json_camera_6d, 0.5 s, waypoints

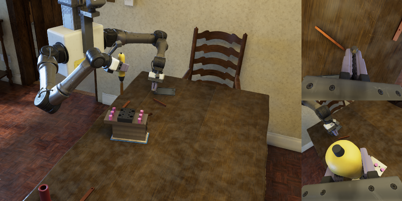R -138 -171 1532, 66 14 74, 64 41 -65, 35. L 22 -78 1995, -19 97 18, -97 -21 14, 5. Base. Camera 1046, 4 -86 -51
{"right": {"position": [-0.138, -0.171, 1.532], "rotation": [0.392, -0.902, -0.179, 0.645, 0.408, -0.646], "gripper": 0.035}, "left": {"position": [0.022, -0.078, 1.995], "rotation": [-0.174, 0.148, -0.974, -0.967, -0.214, 0.140], "gripper": 0.005}, "base": [0.000, 0.000, 0.000]}

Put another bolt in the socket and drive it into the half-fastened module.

{"right": {"position": [-0.138, -0.171, 1.532], "rotation": [0.393, -0.902, -0.179, 0.644, 0.409, -0.646], "gripper": 0.020}, "left": {"position": [-0.058, -0.043, 1.815], "rotation": [-0.182, -0.374, -0.909, -0.898, -0.314, 0.309], "gripper": 0.000}, "base": [0.000, 0.000, 0.000]}
